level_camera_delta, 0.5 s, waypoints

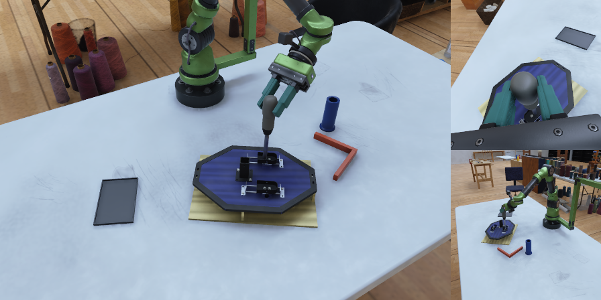R 100 539 725, -54 57 -62, -75 -1 66, 34. Camera 768, -1 68 73, 100 1 0

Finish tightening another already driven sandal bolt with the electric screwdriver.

R501500499500500498466
